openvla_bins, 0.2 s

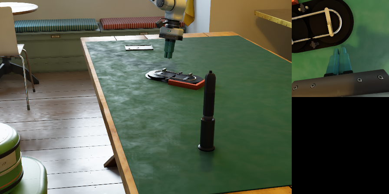R 100 -186 1997, -14 98 15, -83 -19 52, 5. Base. Camera 578, 0 -94 -34

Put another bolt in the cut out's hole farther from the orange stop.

133 130 122 132 178 141 12 128 128 128
